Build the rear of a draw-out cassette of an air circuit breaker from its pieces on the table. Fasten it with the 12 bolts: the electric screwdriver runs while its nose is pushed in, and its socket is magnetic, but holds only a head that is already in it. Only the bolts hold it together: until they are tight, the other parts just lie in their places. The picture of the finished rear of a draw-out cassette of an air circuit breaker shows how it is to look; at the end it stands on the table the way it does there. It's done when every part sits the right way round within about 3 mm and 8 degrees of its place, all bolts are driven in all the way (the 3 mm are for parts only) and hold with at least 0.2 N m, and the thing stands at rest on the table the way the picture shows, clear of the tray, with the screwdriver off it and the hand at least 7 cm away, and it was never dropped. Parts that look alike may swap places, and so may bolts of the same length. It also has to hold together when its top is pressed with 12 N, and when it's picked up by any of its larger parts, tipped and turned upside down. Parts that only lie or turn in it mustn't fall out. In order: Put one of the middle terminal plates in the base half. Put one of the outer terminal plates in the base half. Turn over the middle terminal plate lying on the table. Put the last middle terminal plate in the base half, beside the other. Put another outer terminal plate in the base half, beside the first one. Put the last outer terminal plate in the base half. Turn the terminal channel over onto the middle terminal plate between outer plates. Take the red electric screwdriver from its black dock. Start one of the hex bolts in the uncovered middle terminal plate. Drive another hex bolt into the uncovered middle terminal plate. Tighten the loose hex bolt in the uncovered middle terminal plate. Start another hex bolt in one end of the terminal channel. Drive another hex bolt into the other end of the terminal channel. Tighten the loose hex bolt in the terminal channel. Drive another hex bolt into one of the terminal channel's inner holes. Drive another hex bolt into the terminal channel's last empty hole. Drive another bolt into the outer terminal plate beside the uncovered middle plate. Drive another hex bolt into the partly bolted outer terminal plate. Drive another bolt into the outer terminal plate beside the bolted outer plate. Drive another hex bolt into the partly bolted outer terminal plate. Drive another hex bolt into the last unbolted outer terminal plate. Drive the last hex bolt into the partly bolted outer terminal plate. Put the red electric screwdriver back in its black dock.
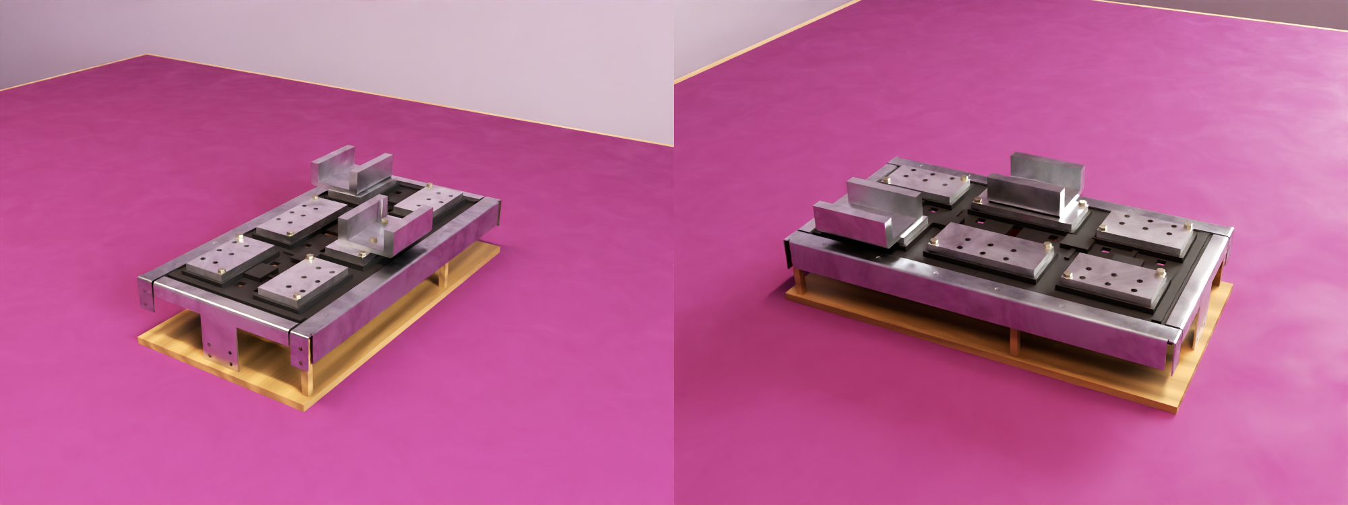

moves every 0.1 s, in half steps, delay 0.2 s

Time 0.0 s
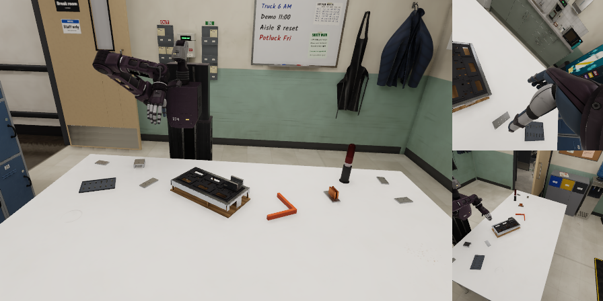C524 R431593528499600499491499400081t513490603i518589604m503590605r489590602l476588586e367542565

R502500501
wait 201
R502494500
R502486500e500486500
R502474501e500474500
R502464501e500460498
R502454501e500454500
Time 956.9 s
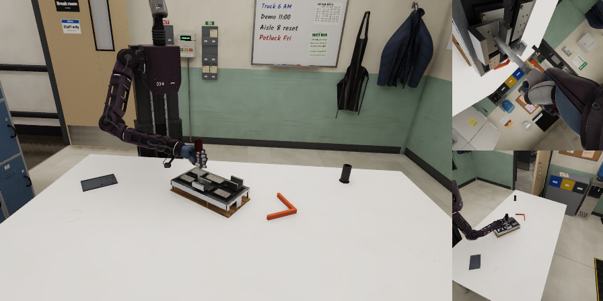C524 R481626486557507418580518558000t531555585i516529561m505528561r493523557l482523557e378603532

R503496503
R503496505
Rm500509487
R501498504
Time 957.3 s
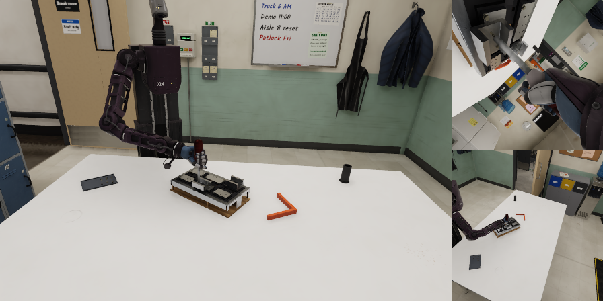C524 R481627486557507418580518558000t531555586i516529561m505528561r492523558l482523557e378603532

R499500502l500511480
Ri501509483m499509487r499513489
R500498500
Rl499511480
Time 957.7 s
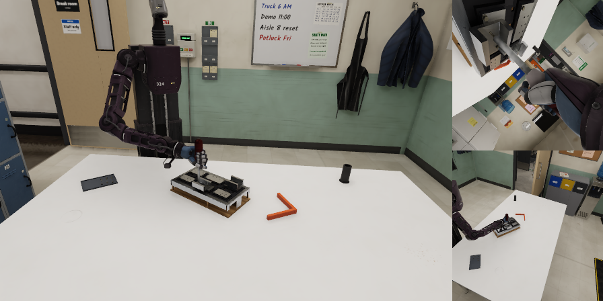C524 R481627486557507418580519558000t531555586i516529561m505528561r492523558l482523557e378603532

R502496501
Rt497504498
hold
hold
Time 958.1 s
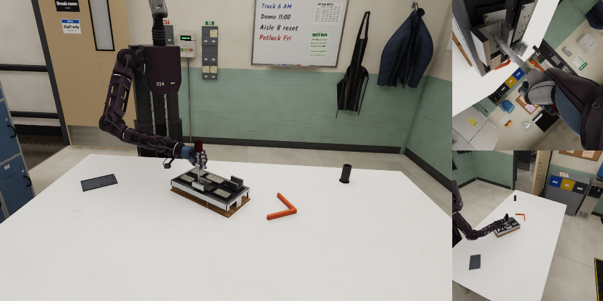C524 R481627486557507418580518558000t531555586i516529561m504528561r493523557l483523557e378603532

hold
hold
hold
Rt498504497
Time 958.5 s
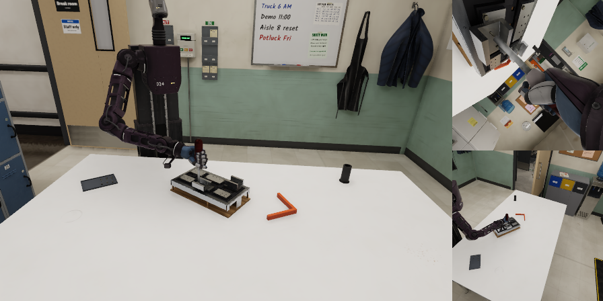C524 R481627486557507418580518558000t530555586i516529561m504528561r493523557l483523557e378603532

Rr498513490
hold
hold
Ri502509484m500509486
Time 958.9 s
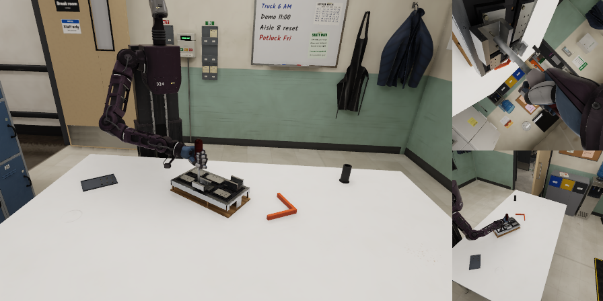C524 R481627486557507418580518558000t530555585i516529561m504528561r493524558l483523557e378603532

Rl498511480
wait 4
Rt499503498
hold
R502500501l499511480
R502502501t498503499
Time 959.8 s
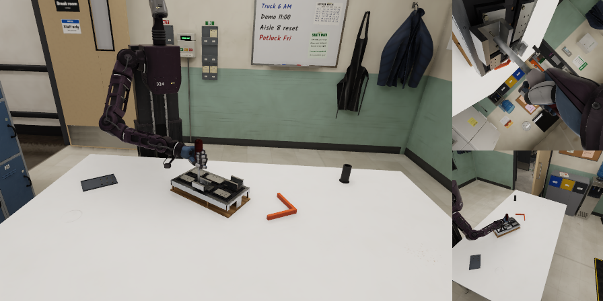C524 R481627486557507418580518558000t530555585i516529561m505528561r493524558l482523557e378603532

hold
R500500502
R500500502
R501500504
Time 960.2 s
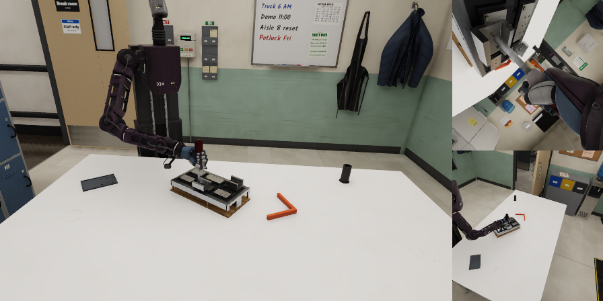C524 R481627486557507418580519558000t531555586i516529561m505528561r493524558l482523557e378603532

R501500504
R499500504r498512489
R499500502
hold
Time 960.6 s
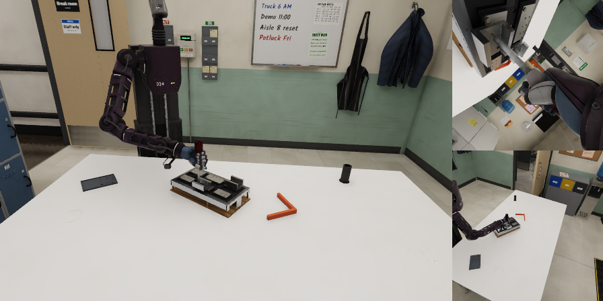C524 R481628486557507418580519558000t531555586i516529561m505528561r493524558l482523557e378603532

R500500500
hold
R502498501
hold
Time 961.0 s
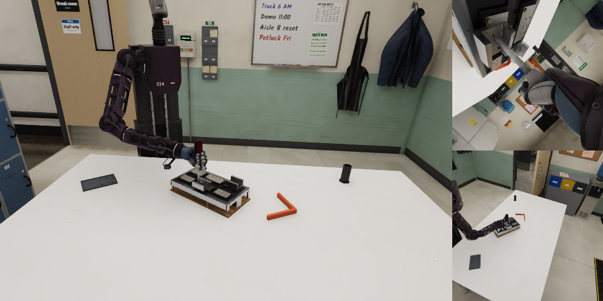C524 R481628486557507418580518558000t531555586i516529561m505528561r493523557l482523557e378603532

R502498501t498504498l500511480
hold
Rm501509487
Rr498513490l499511480
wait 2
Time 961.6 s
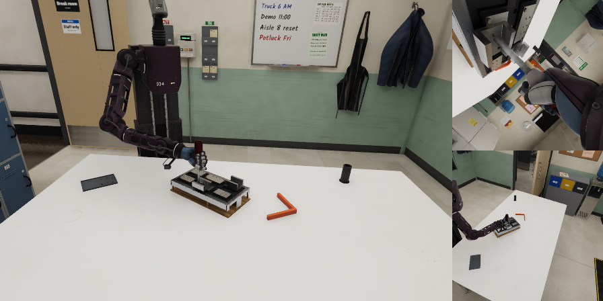C524 R481628486557507418580518558000t531555586i516529561m505528561r493523557l483523557e378603532

Rm500509487
hold
R502502501t498504497
R502506501m499509487r499513489
R502510501
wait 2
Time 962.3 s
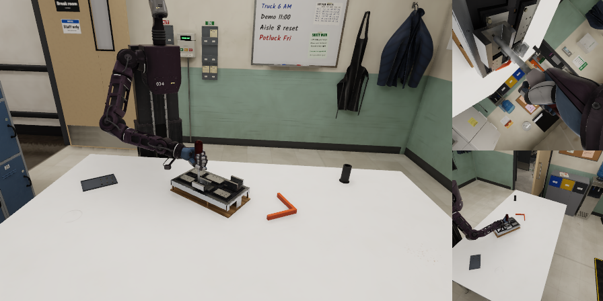C524 R481628486557507418580518558000t530555585i516529561m505528561r493523558l483523557e378603532

R503506503
R501508504
hold
hold
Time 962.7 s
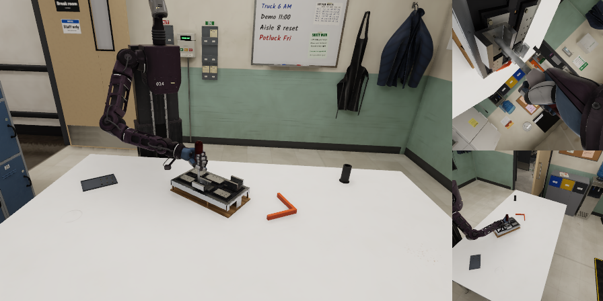C524 R481629486557508418580518558000t530555585i516529561m504528561r493523557l483523557e378603532

R500506502l498511480
Rt498503499
R500508502
Rr498513490
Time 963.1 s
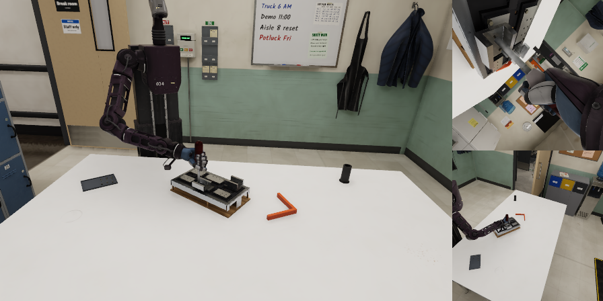C524 R481629486557508418580519558000t530555585i516529561m504528561r493523557l482523557e378603532

hold
Rm500509486
hold
Rt498504498
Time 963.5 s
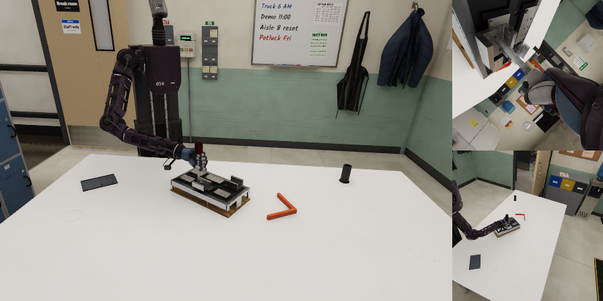C524 R481629486557508418580518558000t530555586i516529561m504528561r493524558l482523557e378603532

Rl499511480
hold
hold
R500508502
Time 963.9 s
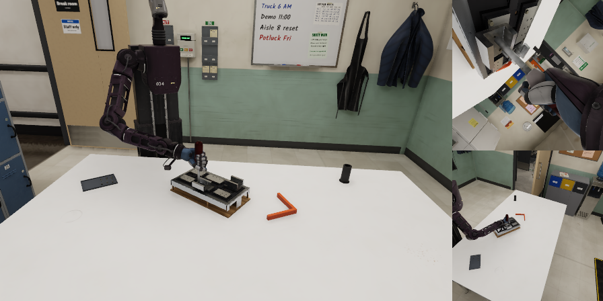C524 R481629486557508418580518558000t531555586i516529561m504528561r493524558l482523557e378603532

hold
hold
R502508501
Rl500511480
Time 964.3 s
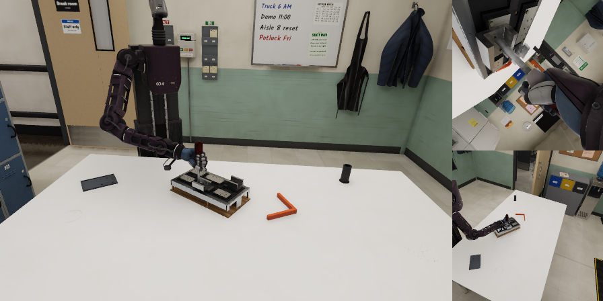C524 R481629486557508418580518558000t531555586i516529561m504528561r493524558l482523557e378603532

Rm501509487
hold
R500508502
Rt498505497
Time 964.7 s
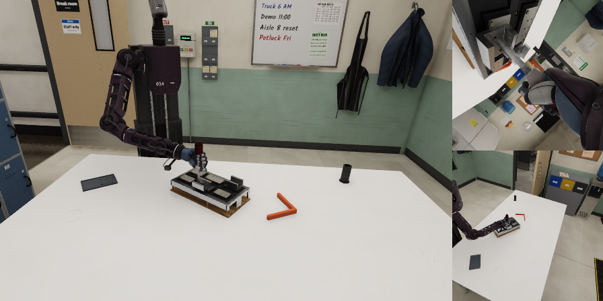C524 R481629486557508419579518558000t531555586i516529561m505528561r493524558l483523557e379603532

hold
Rr498512489
Rm500509486
hold
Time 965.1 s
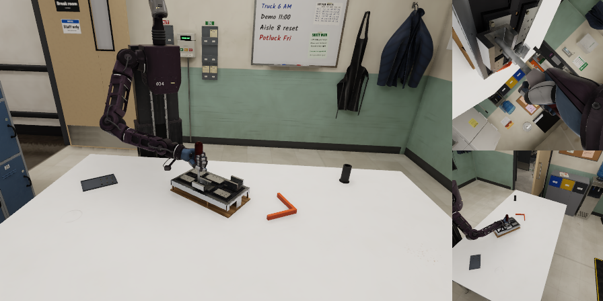C524 R481630486557508419579518558000t531555586i516529561m505528561r493524558l483523557e379603532

R500508502l499511481
Rm499509486
hold
hold
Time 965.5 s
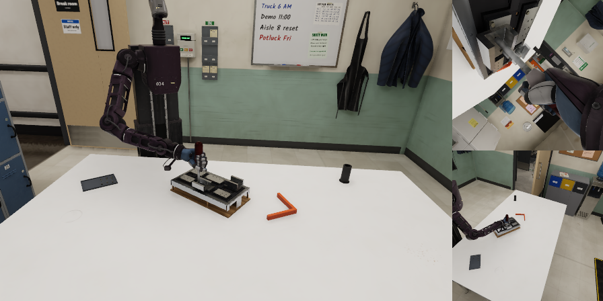C524 R481630486557508419579518558000t531555586i516529561m505528561r493523557l483523556e379603532

R502508501
hold
Rl498511481
R500508502
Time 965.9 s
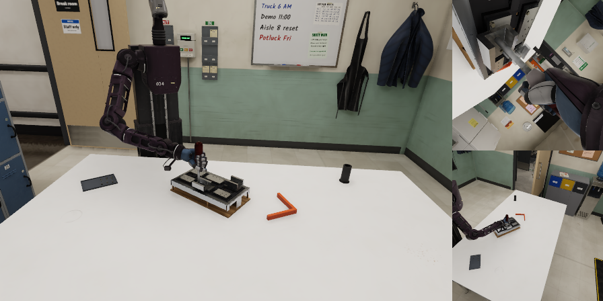C524 R481630486557508418580518558000t531555586i516529561m504528561r492523557l483523556e379603532

hold
Rr499513490
Rl499511481
hold
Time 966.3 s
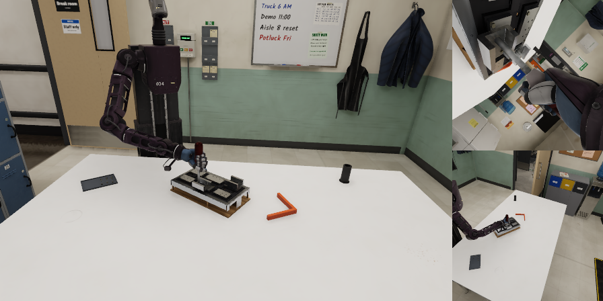C524 R481630486557508419579518558000t531555586i516529561m504528561r492523557l482523556e379603532

Rm500509486
Rt498504497
R502508501
Rm501509486
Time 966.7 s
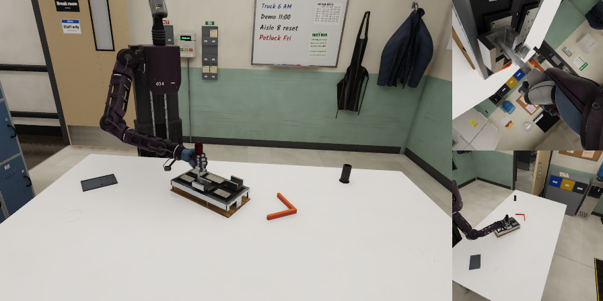C524 R481630486557508419580518558000t531555586i516529561m504528561r493524558l482523556e379603532

hold
hold
Rr498512489
Rm500509486
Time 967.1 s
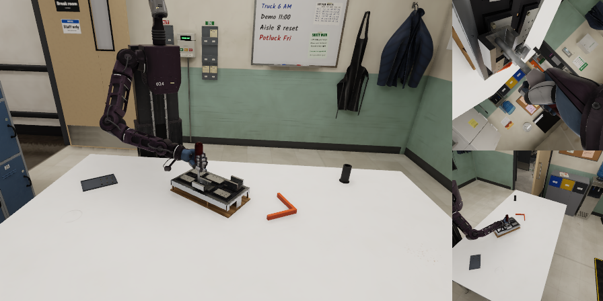C524 R481630486558508419579518558000t530555585i516529560m505528561r493524558l482523557e379603531

hold
Rr499512489
Rl500511480
R500506502t499504498
R500502502
R500500502l499511480
R500498502
R500496502
R500494502
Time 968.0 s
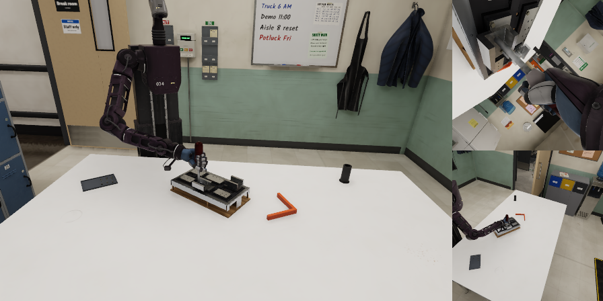C524 R481630486557508419579518558000t531555585i517529560m505528561r493524558l483524557e379603532

R502488501
R503480503
R503476503m499509486
R500484502
